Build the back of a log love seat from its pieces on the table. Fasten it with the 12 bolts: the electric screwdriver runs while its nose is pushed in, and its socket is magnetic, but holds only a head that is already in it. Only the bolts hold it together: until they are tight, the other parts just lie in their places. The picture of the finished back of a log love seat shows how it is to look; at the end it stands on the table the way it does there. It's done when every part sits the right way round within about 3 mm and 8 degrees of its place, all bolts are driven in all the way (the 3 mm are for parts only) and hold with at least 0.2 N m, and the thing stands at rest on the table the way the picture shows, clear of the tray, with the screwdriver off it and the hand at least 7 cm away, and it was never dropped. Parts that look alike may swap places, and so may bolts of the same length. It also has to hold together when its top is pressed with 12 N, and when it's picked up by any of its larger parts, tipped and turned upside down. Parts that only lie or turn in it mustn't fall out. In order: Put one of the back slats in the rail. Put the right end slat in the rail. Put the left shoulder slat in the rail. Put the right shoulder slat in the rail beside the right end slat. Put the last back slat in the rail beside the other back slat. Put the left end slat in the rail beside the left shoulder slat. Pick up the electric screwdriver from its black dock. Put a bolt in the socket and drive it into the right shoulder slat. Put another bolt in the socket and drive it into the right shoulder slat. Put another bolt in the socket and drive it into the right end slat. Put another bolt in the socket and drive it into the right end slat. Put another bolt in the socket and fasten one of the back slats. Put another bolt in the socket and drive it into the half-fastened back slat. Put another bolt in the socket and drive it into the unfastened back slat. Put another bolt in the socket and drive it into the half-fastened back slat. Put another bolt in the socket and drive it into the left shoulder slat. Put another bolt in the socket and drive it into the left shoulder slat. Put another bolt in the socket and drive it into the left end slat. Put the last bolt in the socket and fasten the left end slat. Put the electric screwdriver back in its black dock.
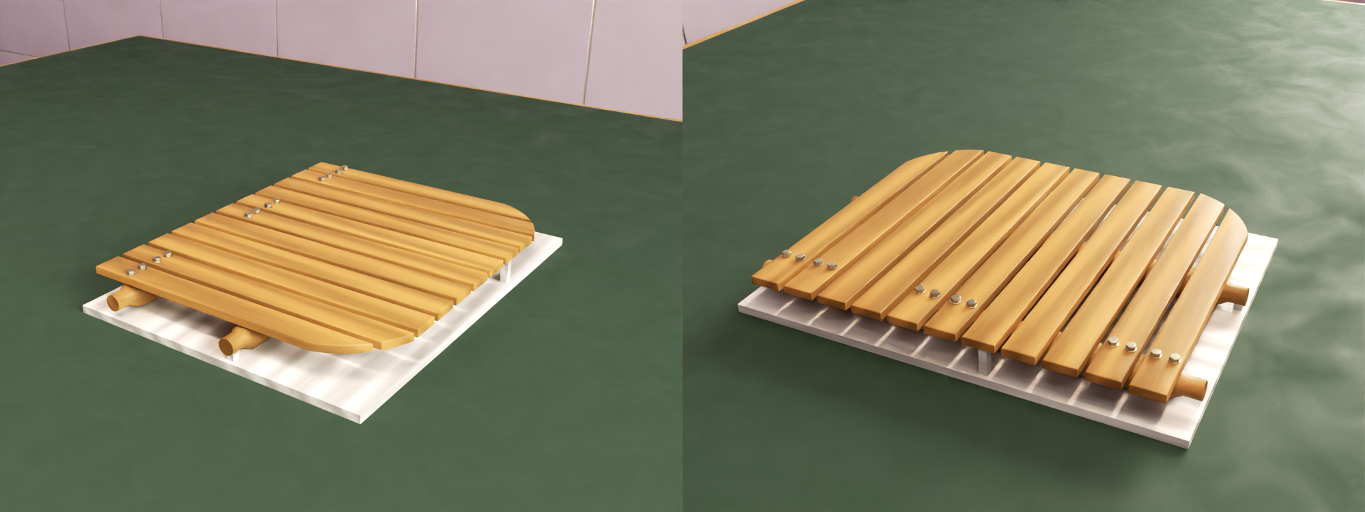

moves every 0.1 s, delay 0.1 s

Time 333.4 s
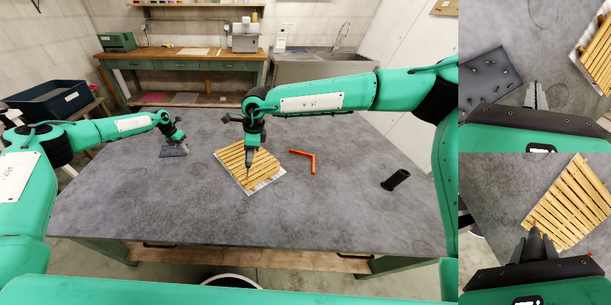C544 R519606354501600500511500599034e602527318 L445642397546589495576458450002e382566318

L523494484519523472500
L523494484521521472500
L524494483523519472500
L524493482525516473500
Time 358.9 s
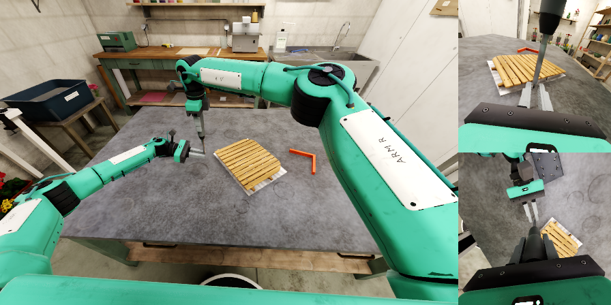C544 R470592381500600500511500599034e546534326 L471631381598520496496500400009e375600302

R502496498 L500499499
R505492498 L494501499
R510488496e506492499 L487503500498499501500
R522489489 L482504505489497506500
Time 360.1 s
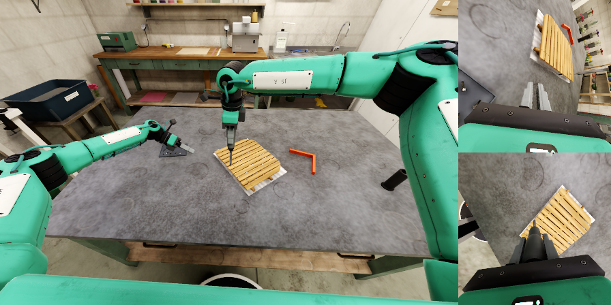C544 R506593361500600501511499599034e590525321 L453637393577564496552434447009e376576312

R544509474 L488502514472472522500
R537509478 L488501514475469522500e520469518
R528510482 L487501514477467522500
R515511489 L487502514480466521500
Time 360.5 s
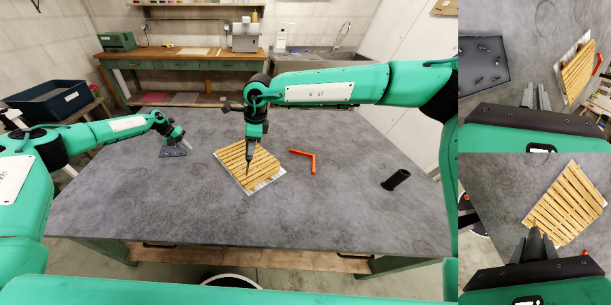C544 R521598352500600501511499599034e606526315 L447638399555583496583445503009e382563319

R505510495 L486503514482465521500
R500505499 L485502515484464521500
L484502516487463521500
L485502517490463521500
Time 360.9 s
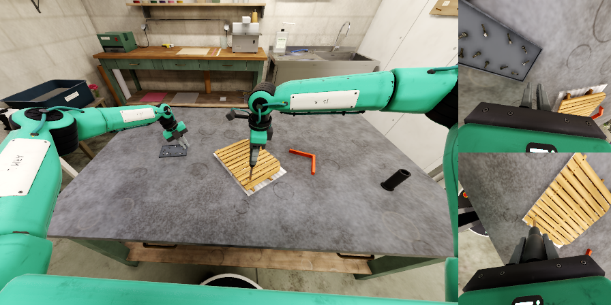C544 R523602351500600500511500599034e607528315 L441640405533594497582473551009e390556323

R501498498 L485502518493465519500e536500515
Re498499500 L486504517496469517500
L488506514498476513500e525516510
Re498497502 L493508508499486507500
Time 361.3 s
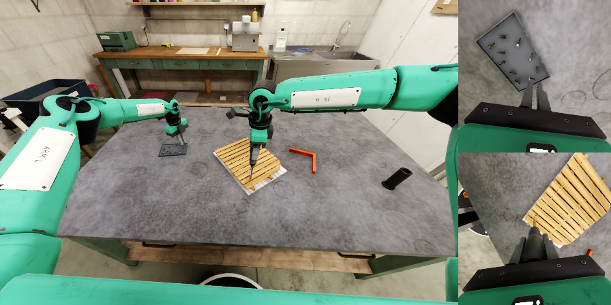C544 R522600351500600500511500599034e607527314 L434640413509600498552498586009e403553329

L496514500e508519504
hold
L500503497
hold
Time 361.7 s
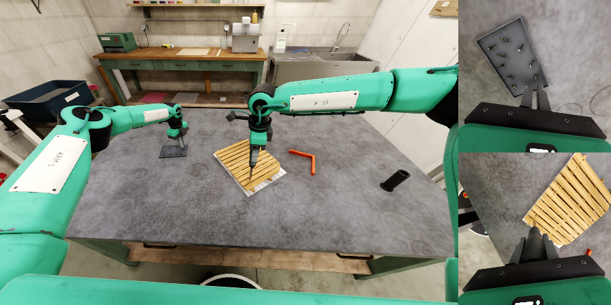C544 R523603351500600500511500599034e607527315 L433646414505600497544500590009e407559331

L501499499
hold
hold
hold
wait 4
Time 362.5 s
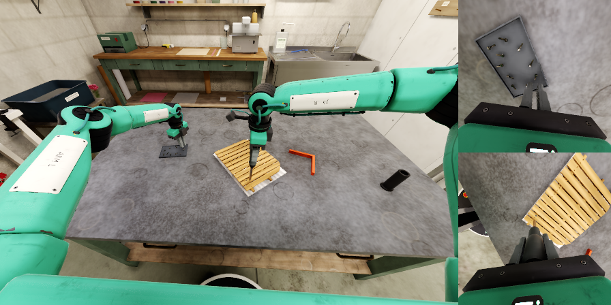C544 R522602351500600500511500599034e607527315 L433646415505600497545500589009e407559331

hold
hold
hold
hold
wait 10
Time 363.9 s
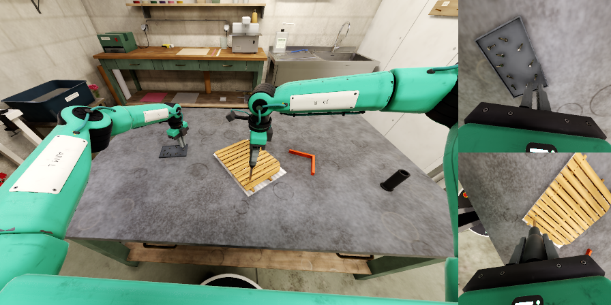C544 R522602351500600500511500599034e607527315 L433646415505600497545500589009e407559331

hold
hold
hold
hold
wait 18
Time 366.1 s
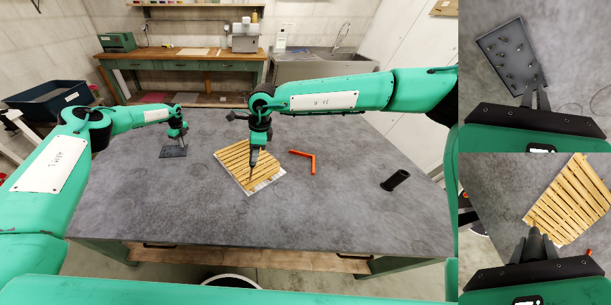C544 R522602351500600500511500599034e607527315 L433646415505600497545500589009e407559331

hold
hold
hold
hold
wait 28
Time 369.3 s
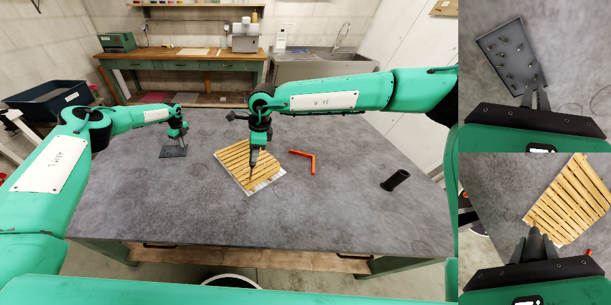C544 R522602351500600500511500599034e607527315 L433646415505600497545500589009e407559331

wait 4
R500499499
R497500499
R494501498
R495500498
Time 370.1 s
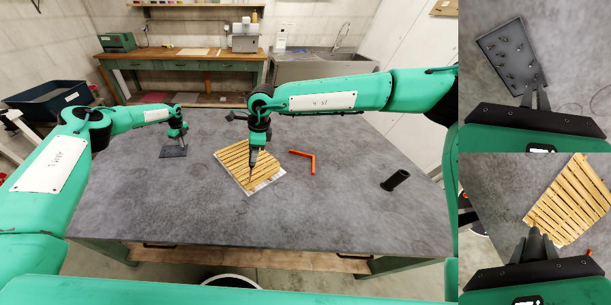C544 R522603351500600500511500599034e606528315 L433646415505600497545500589009e406559331

R497500499
R499500499
R500501499 L500499499
R501500499 L497503500
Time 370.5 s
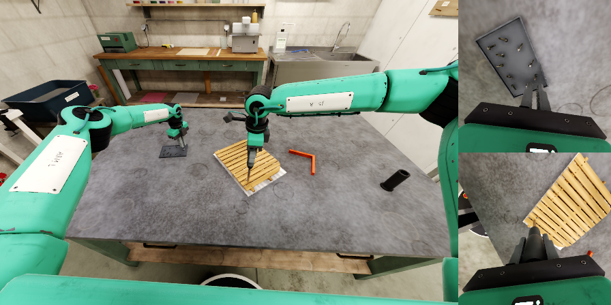C544 R520604351500600500511500599034e605528316 L433646415505600497545500589009e407559331

R501500499 L495506500500501501500
R500500499 L496509500
R500501499 L498508500501501500500
L499506499
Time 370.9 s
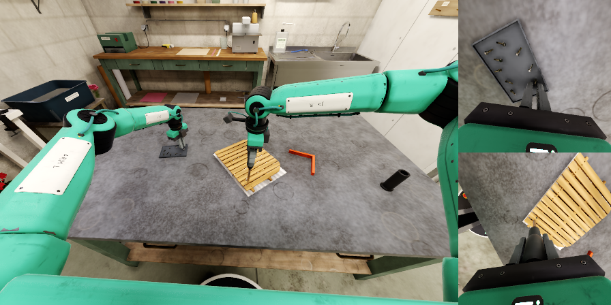C544 R520604351500600500511500599034e605528316 L432650415505600497546500589009e408561331

R500502499 L500503499
hold
L501501498500500500490
hold
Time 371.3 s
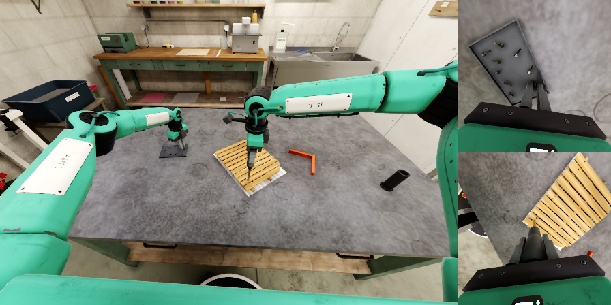C544 R520604351500600501511499599034e605528317 L431651416505600498546500589008e408563331

hold
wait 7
R501501499
hold
hold
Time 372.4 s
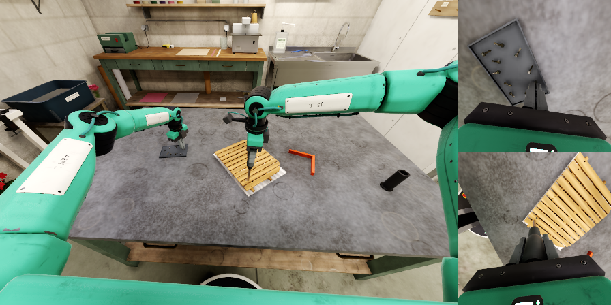C544 R520604351500600501511499599034e605528317 L431651416505600498546500589002e408563331

hold
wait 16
R500500499
R500498499
R500497499
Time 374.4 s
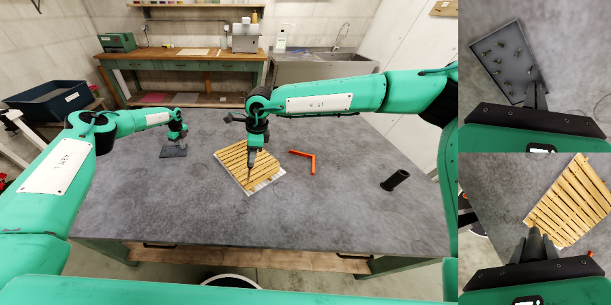C544 R521604351500600500511499599034e605528317 L431651416505600498546500589002e408563331

R501496499
R501496500
hold
R500499500
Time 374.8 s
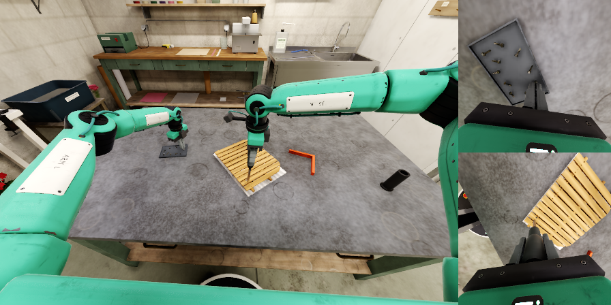C544 R521603351500600500511500599034e605528316 L431651415505600498546500589002e407563331

R500500499
R500501499
R500501499
R500501499
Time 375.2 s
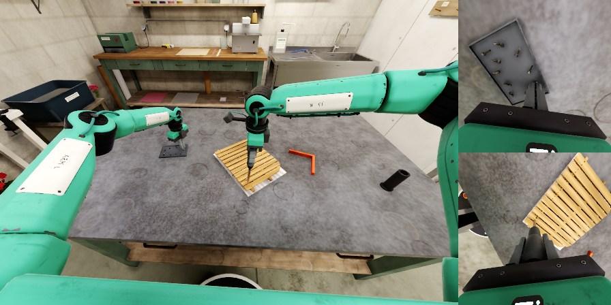C544 R521604351500600500511500599034e605528316 L431651415505600498546500589002e407562331

R501500499
R501500499
hold
hold
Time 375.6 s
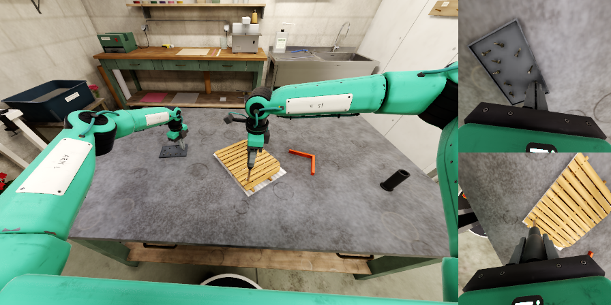C544 R521605351500600500511500599034e605529317 L431651415505600498546500589002e407562331

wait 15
R500499500
R500500500
R500501499
R500501499
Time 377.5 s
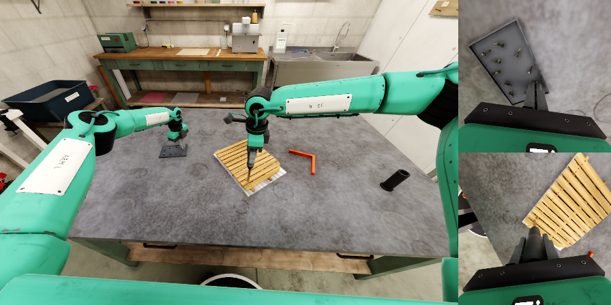C544 R521605351500600500511500599034e605529317 L431651415505600498546500589002e407563331

R500501499
R500501499
R500501499
hold
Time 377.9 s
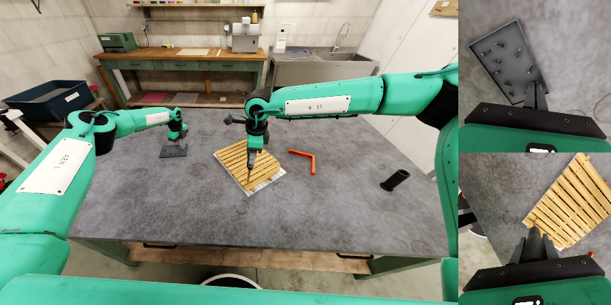C544 R521606351500600500511500599034e605530317 L431651415505600498546500589002e407563331

hold
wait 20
R500501499 L500496498500501500500
R501502499 L501489497500503499500
R501504498 L507485491501511494500
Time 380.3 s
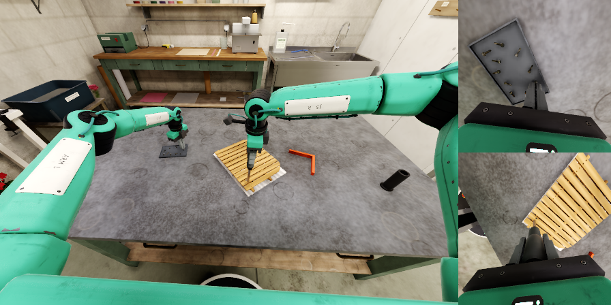C544 R521606351500600500511500599034e605530317 L431649415505600498547499588002e407561331

R501504498 L516485484501521489500
R500504498 L520489480503529485500
R500504499 L521492480506533482500
L520495481509536480500
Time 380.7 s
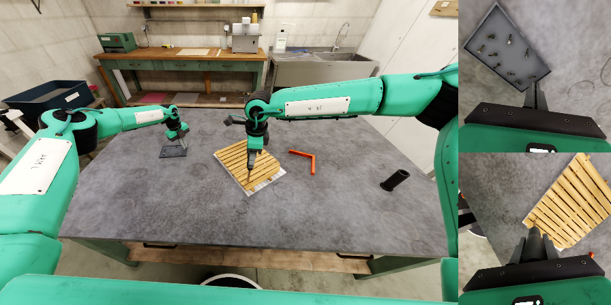C544 R521607351500600501511499599034e605530317 L438645409521598497572487568002e399559328

L519496482511536479500
L518497482514535479500
L518496483517534479500
R501504499 L518495483520533479500
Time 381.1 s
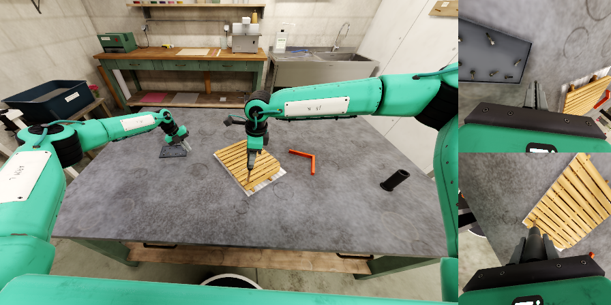C544 R521607351500600500511500599034e605530317 L446643402547588497587454519002e387566322

L517495484522532479500
L517495485524531478500
L517495484526529478500e491527488
L517495484529526479500
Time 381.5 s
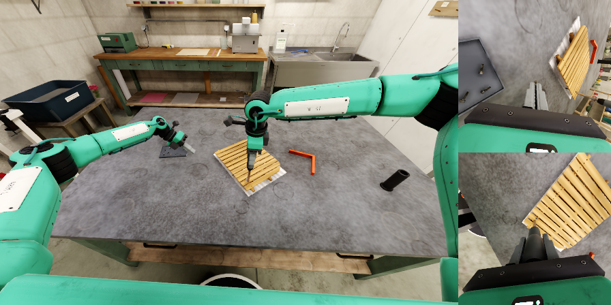C544 R521607351500600500511500599034e605530317 L453641396570571496565434463002e380577315

L517494484531524479500
L517494484531522479500
L518494483532520479500
R501504499 L518494482533517479500
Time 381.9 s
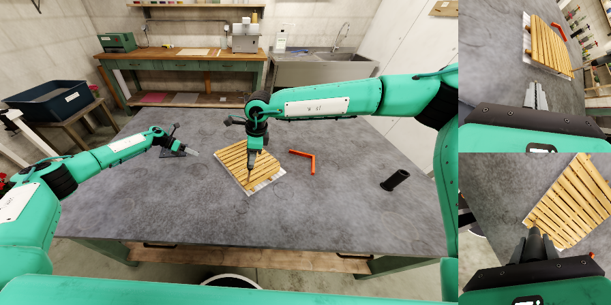C544 R521607351500600500511500599034e605530317 L461639389587549496526447419002e376588309

L518494480533514480500
L516494481529510483500
R500504499 L516494482524507486500
L513496486517504490500
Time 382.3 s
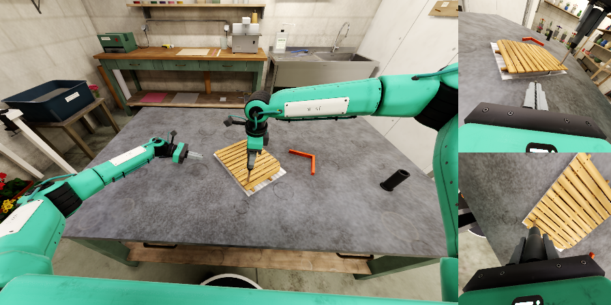C544 R521607351500600500511500599034e605530318 L467637382596526497500486401002e375601302

L510498490510503494500
L505499494505502497500
hold
L501499499
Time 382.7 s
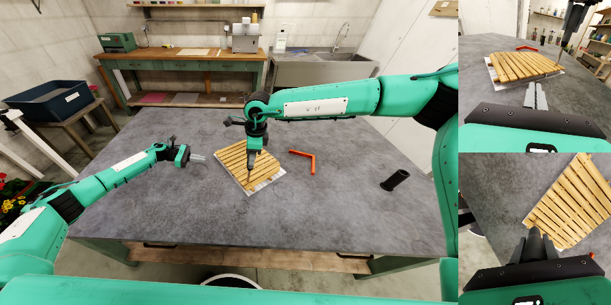C544 R521608351501600500510500599034e604530318 L471636378598519496496500400002e376607299

hold
hold
R501504499
hold
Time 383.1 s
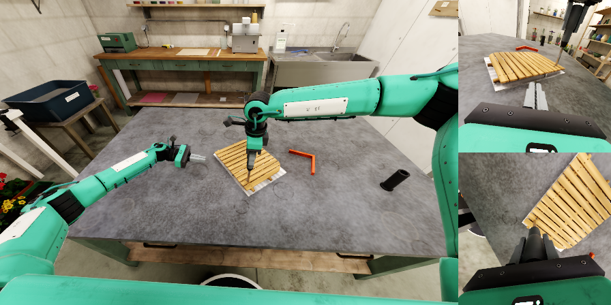C544 R521608351501600500510500599034e604530318 L471636378598519496496500400002e376607299

hold
hold
hold
R501504499
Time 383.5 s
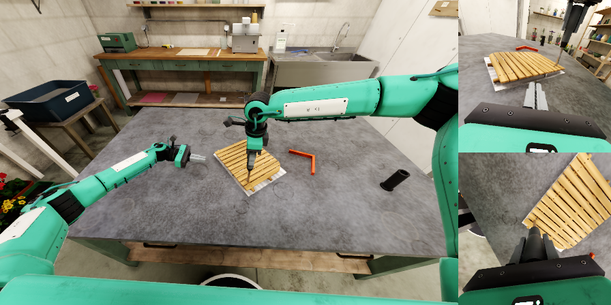C544 R521608351500600500510500599034e605531318 L471636378598519496496500400002e376607299

hold
hold
hold
hold
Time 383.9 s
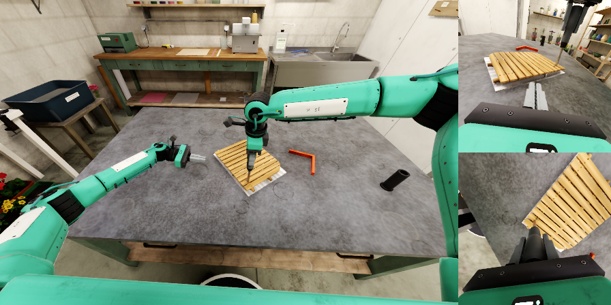C544 R521608351500600500510500599034e605531318 L471636378598519496496500400002e376607299

hold
hold
hold
hold
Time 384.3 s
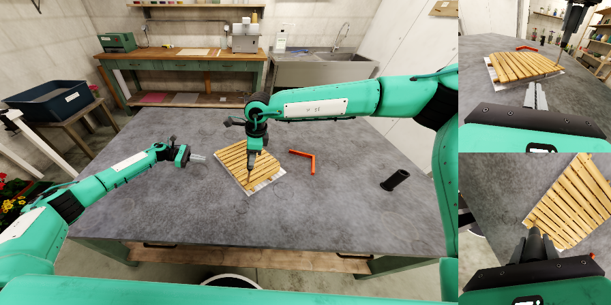C544 R521608351500600500510500600034e605531318 L471636378598519496496500400002e376607299

hold
hold
hold
hold
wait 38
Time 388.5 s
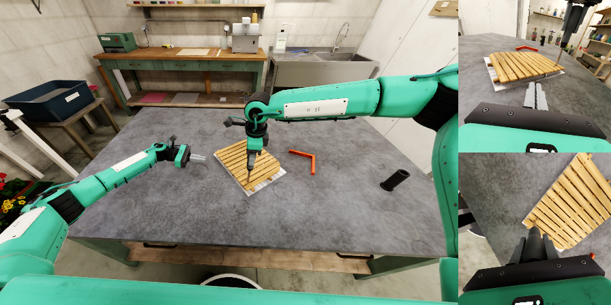C544 R521608351500600500511500599034e605531318 L471636378598519496496500400002e376607299

hold
hold
hold
hold
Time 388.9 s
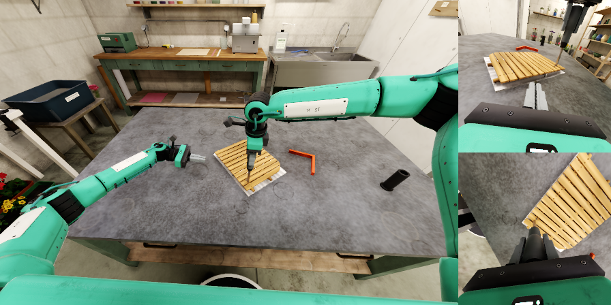C544 R521608351500600500511500599034e605531318 L471636378598519496496500400002e376607299

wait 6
R501502498
R500499498
R499498500499500499500
R497500504496501498500
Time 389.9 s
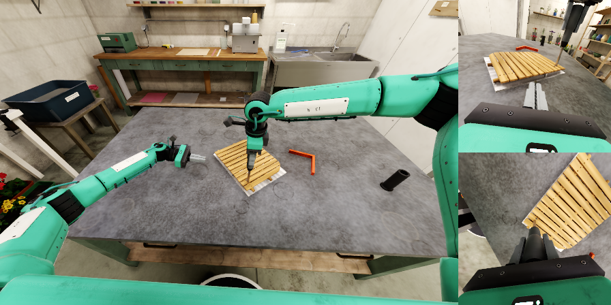C544 R520607351501600500511499599034e605530318 L471636378598519496496500400002e376607299

R495502508493501496500
R493502511491500494500
R491503514489500493500
R491505515488500492500
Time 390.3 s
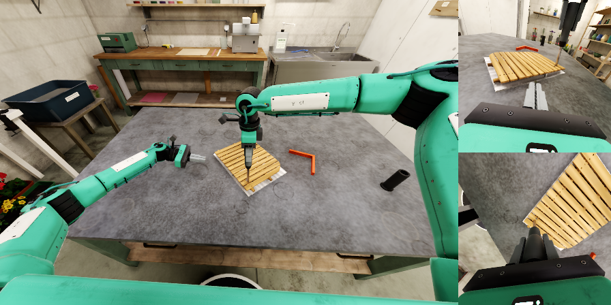C544 R518607355508599488512511599034e597531321 L471636378598519496496500400002e376607299

R492506515489500493500
R493506513490500493500
R494505510492500494500
R495504507494499495500
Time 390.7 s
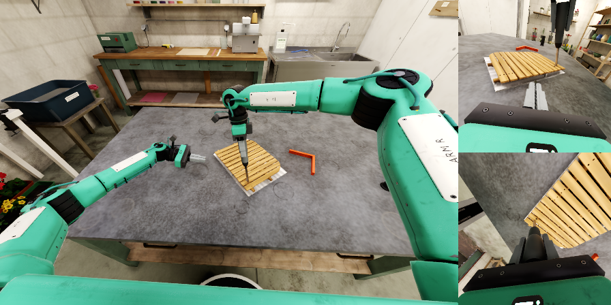C544 R514609362519594471514527595034e582536327 L471636378598519496496500400002e376607298

R497502504496499497500
R499499501
R501492499
R501482499e498490498
